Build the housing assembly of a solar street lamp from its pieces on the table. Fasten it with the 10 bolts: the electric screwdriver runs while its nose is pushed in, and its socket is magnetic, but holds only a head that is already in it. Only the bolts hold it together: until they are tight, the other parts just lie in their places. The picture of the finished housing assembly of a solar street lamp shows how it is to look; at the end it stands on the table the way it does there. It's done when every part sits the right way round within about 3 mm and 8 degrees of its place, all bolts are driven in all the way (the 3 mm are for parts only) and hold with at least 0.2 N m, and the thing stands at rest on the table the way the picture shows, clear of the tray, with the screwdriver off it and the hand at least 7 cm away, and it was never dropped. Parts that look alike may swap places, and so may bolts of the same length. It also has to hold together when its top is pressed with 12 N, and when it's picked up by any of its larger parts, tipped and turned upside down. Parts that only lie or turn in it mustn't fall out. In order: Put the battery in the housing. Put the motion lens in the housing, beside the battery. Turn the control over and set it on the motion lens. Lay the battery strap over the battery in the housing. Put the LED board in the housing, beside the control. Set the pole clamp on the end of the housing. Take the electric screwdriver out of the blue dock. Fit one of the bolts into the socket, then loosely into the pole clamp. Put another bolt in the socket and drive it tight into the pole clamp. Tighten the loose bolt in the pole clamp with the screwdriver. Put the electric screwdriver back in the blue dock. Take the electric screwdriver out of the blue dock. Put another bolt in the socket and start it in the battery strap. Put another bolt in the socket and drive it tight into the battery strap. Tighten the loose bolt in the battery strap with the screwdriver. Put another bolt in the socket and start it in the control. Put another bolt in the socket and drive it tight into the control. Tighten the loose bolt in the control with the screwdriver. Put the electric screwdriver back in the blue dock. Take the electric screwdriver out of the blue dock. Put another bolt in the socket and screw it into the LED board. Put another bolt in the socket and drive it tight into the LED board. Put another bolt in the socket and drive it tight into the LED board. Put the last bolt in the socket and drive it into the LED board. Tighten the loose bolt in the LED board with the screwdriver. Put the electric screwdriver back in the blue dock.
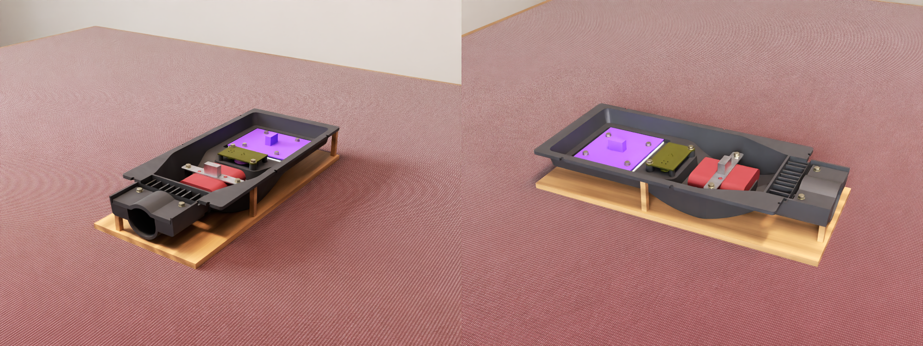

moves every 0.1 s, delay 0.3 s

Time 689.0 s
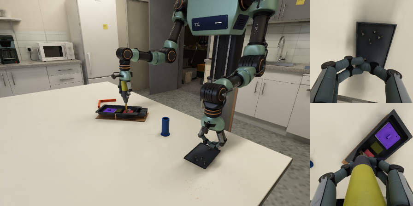C520 R455576491492600500436495576028t500477646i512523646m488521646e520522542 L556603401509599505425504566000t500504629i512496630m488498630e610526450

hold
hold
hold
hold
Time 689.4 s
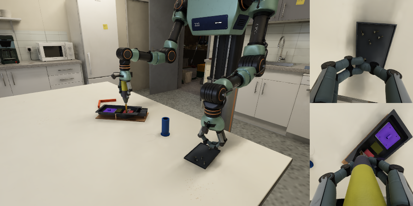C520 R455576491492600500436495577028t500477646i512523646m488521646e520522542 L556603401509599505425504566000t500504629i512496630m488498630e610526450

hold
R500500503499500499500
R499498505498500497500
R495499509494500495500
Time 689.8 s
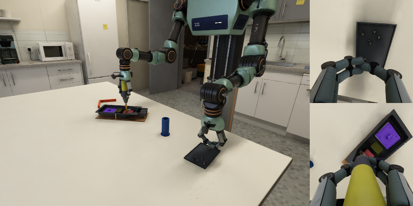C520 R455576491492600500436495577028t500477646i512523646m488521646e520522542 L556603401509599505425504566000t500504629i512496630m488498630e610526450

R491501513491500492500
R488503516488500490500
R487504518486500489500
R488505518486500489500
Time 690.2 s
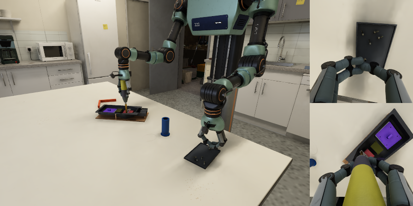C520 R454576493496600494436502577028t500477646i512523646m488521646e518522545 L556603401509599505425503566000t500504629i512496630m488498630e610526450

R489505517488500489500
R492503512491500491500
R495500508493501494500
R499496504
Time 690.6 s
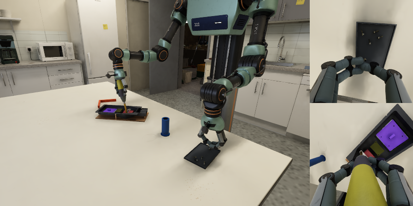C520 R450577498511596476437525574028t500477646i512523646m488521646e508520557 L556603401509599505425504566000t500504629i512496630m488498630e610526450

R501492501i500479492
R502491500
hold
R501497501
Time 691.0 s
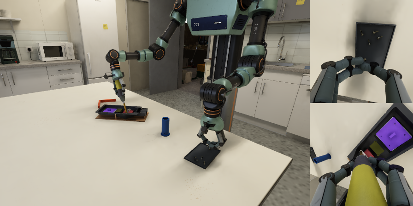C520 R448577501518593468441536572028t500478645i512523646m488522646e503517562 L555603401509599505425504566000t500504629i512496630m488498630e610526450

hold
hold
hold
hold
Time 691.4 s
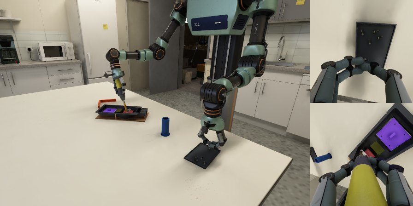C520 R448576501518593468440536572028t500478645i512523646m488522646e504517562 L556603401509599505425504566000t500504629i512496630m488498630e610526450

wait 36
R501497500
R503492498502500502500 L495498503501502503500
R505485495504500504500 L487496506503504507500
R509481490505500505500 L479494510504507511500
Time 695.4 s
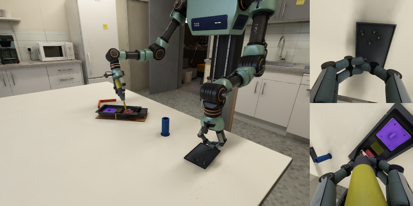C520 R448576501518593468440536572028t500478645i512523646m488522646e503517562 L556603401509599505425504566000t500504629i512496630m488498630e610526450

R512480485504500504500 L473493512505509513500
R514481478 L469492514506510515500
R516483473 L466491514505510516500
R517488469498500498500 L466491515504510517500
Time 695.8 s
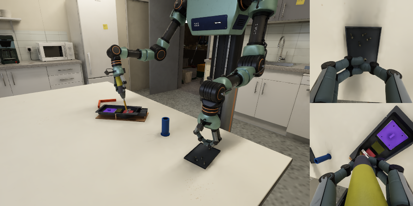C520 R449572499514595473439530574028t500478645i512523646m488522646e505518560 L550602403502600508429495570000t500504629i512496630m488498630e610526451

R517493467495499496500 L467492515504510517500
R518494465493500494500 L467491516504510517500
R517493465492500494500 L468491515503509517500
R517492464492500494500 L467491515502509517500
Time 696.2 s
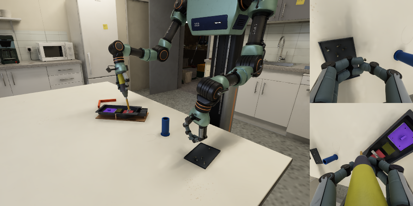C520 R455566488513596474439528574028t500478645i512523646m488521646e509519552 L536598409482597516442476578000t500504629i512496630m488498630e608526452

R517492465492500494500 L468493514501509517500
R517491465492500494500 L467492514501509518500
R518492465492500494500 L467492515501509518500
R517493465492500494500 L466492515500508518500
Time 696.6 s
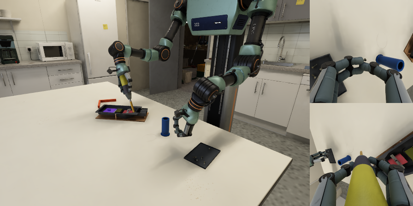C520 R463564471522590463442543569028t500478645i512523646m488521646e510518544 L520594417460588525464460584000t500504629i512496630m488498630e606526453

R517494466492500494500 L466493515500508518500
R515496470493500495500 L468493515499507518500
R512499476495501496500 L470494514499506517500
R511502482 L474498513499504513500
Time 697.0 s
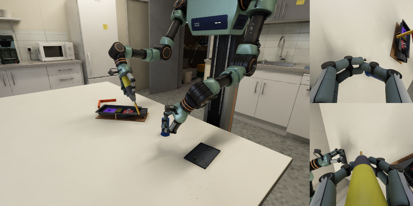C520 R470561456530583453446555564028t500478645i512523646m488522646e512516536 L505590423443576532485452587000t500504629i512496630m488498630e602525453

R508502488498500499500i500478492 L479503511499503508500
R507504492 L486506508
R505504495 L491506506
R504502497 L496503504
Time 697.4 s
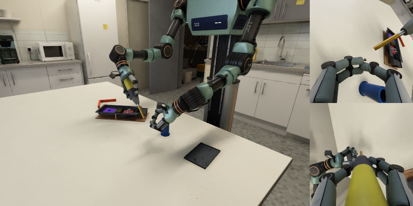C520 R474561446533579448450561561028t500478645i512523646m488522646e513514531 L493588429431563536502452588000t500504629i512496630m488498630e596524453

hold
hold
R501498502
hold
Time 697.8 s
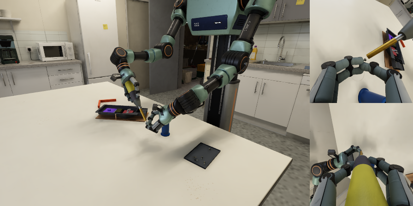C520 R476563443534578448449562560028t500478645i512523646m488522646e513514529 L489591431430562536503452588000t500504629i512496630m488498630e591522453

hold
hold
L501498500
hold
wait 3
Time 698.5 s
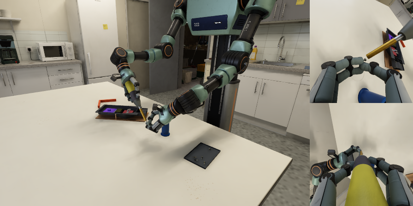C520 R476564443534578448449562560028t500478645i512523646m488522646e513514529 L489591431430562536503452588000t500504629i512496630m488498630e591522453

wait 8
R501498501
R502499501
R503500501
R503501500
R503500500
R503500499
hold
R502500500
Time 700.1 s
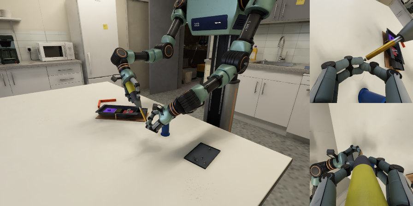C520 R476564443534578448449562560028t500478645i512523646m488522646e514514529 L489591430430562536503452588000t500504629i512496630m488498630e591522453

R501499501 Li500505498
R500499501498498502500
R500498501497495503500 Li500504498m500503498
R501498500496493505500 Lt500496497
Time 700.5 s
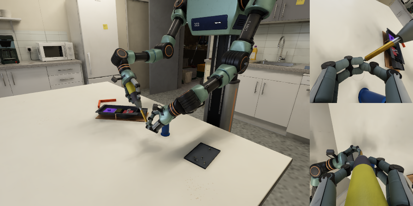C520 R477565443534578448449562560028t500478645i512523646m488522646e514514528 L489591430430562536503452588000t500504629i512496630m488498630e591522453

R502497500496493505500
R503497501495492506500
R503498502495491507500
R502498502494489508500
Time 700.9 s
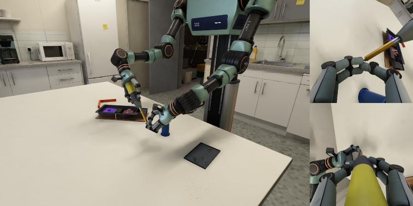C520 R476565443534578447444562555028t500478645i512523646m488522646e514514528 L489591430430562536503452588000t500504629i512496630m488497630e591522453

R501499502493488508500
R500499502492487509500
R499498502492486510500
R500498501492486510500
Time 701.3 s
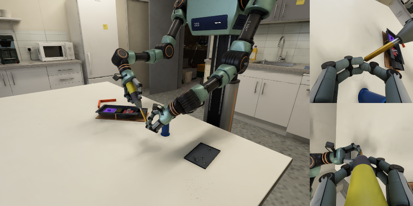C520 R477565443533577446431559542028t500478645i512523646m488522646e515514529 L489591430430562536503452588000t500504629i512496630m488497630e591522453

R500498501493489508500
R501498501497495503500
R501498501501502498500
R501498500506510493500
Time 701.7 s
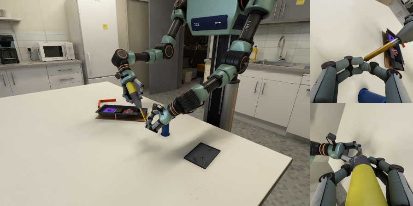C520 R478565443534576444418553521028t500478645i512523646m488522646e514514529 L489591431430562536503452588000t500504629i512496630m488497630e591522453

R501498500509516490500
R502497500511519488500
R502498500511520487500
R502498500511520486500
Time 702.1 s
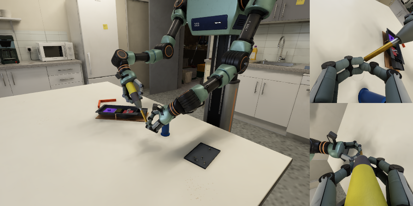C520 R477565443534575444419554523028t500478645i512523646m488522646e514514529 L489591430430562536503452588000t500504629i512496630m488497630e591522453

R501498500511520486500
R501497500511520486500
R501498500512520486500
R501498500512520486500
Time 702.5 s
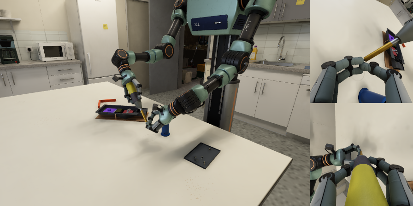C520 R477565443534578447440561552028t500478645i512523646m488522646e514514529 L489591430430562536503452588000t500504629i512496630m488497630e591522453

R501498500511520486500
R501498500510519487500
R500497500509517489500
R501497500507512492500
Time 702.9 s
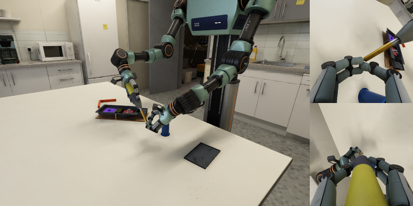C520 R477566442535579449467561572028t500478645i512523646m488522646e514513528 L489591430430562536503452588000t500504629i512496630m488497630e591522453

R501498501502504498500
R501498501496493505500
R502498502491485510500
R502498502489480513500
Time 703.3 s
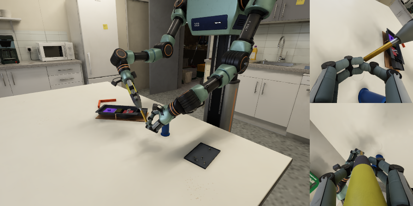C520 R476566443536580451497553585028t500478645i512523646m488521646e513513527 L489591430430562536503452588000t500504629i512496630m488497630e591522453

R501499502488479515500 Lt500495497
R501498501487478516500
R502498502489481514500
R502498502493489508500 Lt500496497
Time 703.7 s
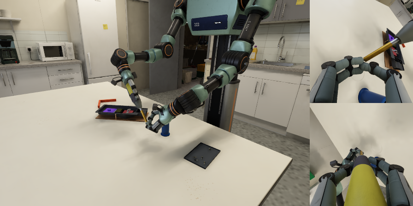C520 R477566443535579450479559578028t500478645i512523646m488521646e513513528 L489591430430562536503452588000t500504629i512496630m488497630e591522453

R501498501
hold
hold
R501498501 L501499501
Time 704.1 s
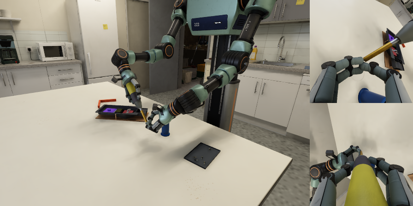C520 R477565442533578448451562561028t500478645i512523646m488521646e514514528 L489591430430562536503452588000t500504629i512496630m488497630e591522453

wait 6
Ri500478491
hold
L501499501t500497498i500503498m500502499
Lt500501499i500499499m500498499
Lt500506500i500495500m500494500
Rt500523491 Lt500508501i500493501m500493501
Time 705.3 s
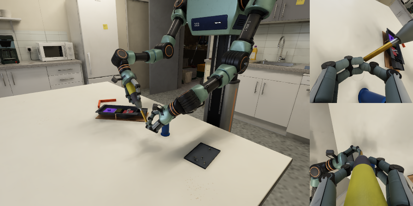C520 R477565442534578447450562560028t500478645i512523646m488522646e514514528 L489591431430562536503452588000t500504629i512496630m488497630e591522453

Li500494501
hold
Lt500501500i500499500
hold
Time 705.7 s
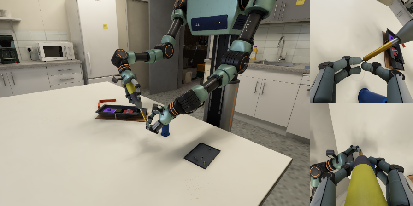C520 R477565442534578447450562560028t500478645i512523646m488522646e514514528 L489591431430562536503452588000t500509629i512492630m488493630e591522453

L501499501
L501500500
L502501499
L503502498
L504502498
L503503497
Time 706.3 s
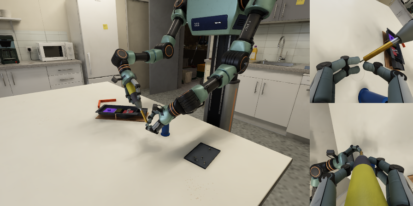C520 R477565442534578447450562560028t500478645i512523646m488521646e514514528 L489591431430562536503452588005t500512629i512489631m488490631e591522452

L504503497
L504503497
L503502499
hold
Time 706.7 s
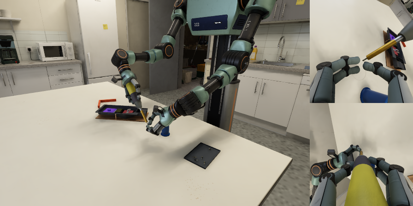C520 R477565442534578447450562560028t500478645i512523646m488521646e514514528 L490593429430562536503452588005t500512629i512489631m488490631e591521451

L501499501
hold
hold
hold
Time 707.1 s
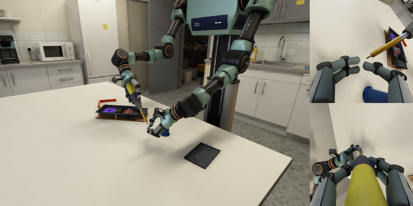C520 R477565442534578447450562560028t500478645i512523646m488521646e514514528 L491594428430562536503452588005t500512629i512489631m488490631e591521450

hold
hold
hold
hold
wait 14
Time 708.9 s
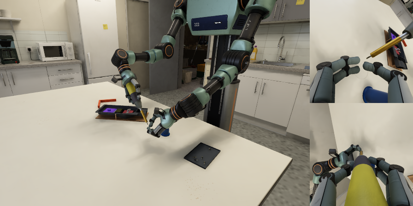C520 R477565442534578447450562560028t500478645i512523646m488521646e514514528 L491594428430562536503452588005t500512629i512489631m488490631e591521450

hold
hold
hold
hold
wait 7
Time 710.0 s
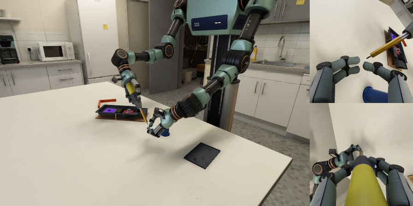C520 R477565442534578447450562560028t500478645i512523646m488521646e514514528 L491594428430562536503452588005t500512629i512489631m488490631e591521450

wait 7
R500498502501500500500 L502497500
R495497510504502501500 L509491497
R488496520508504502500 L517486495501499499500
R480496531512506504500 L523489496504497495500
R474496538515508505500 L524496498507494491500
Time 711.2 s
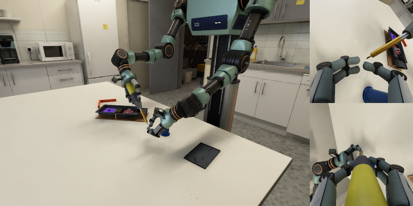C520 R477565442534578447450562560028t500478645i512523646m488521646e514514528 L491594428430562536503452588005t500512629i512489631m488490631e591521450

R473497540516509506500 L522503500509493488500
R472498541516510506500 L522506500510492486500
R473498540516511506500 L522506499509491485500
R472498541516511507500 L524507499508490485500
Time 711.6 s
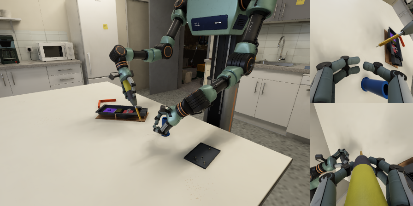C520 R469565454526587458453550573028t500478645i512523646m488521646e512515532 L499590426433565537496448585005t500512629i512489631m488490631e598524452

R472497540515511508500 L524505500508490485500
R471497540515511508500 L524505499507490486500
R471497540515511508500 L523504499506489486500
R471497539514511509500 L523504498505488486500
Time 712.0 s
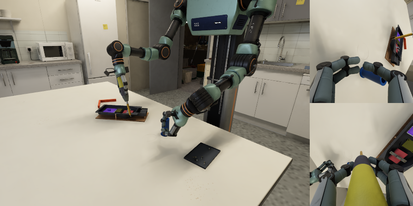C520 R458566469515595473461531587028t500478646i512523646m488521646e510515537 L506593426442572538477441577005t500512629i512489631m488490631e602525452

R476498536512510509500 L523504498505488485500
R481499531510508508500 L524504497505488485500
R490504519507505505500 L523503496504488486500
R497508508 L524503496503487486500
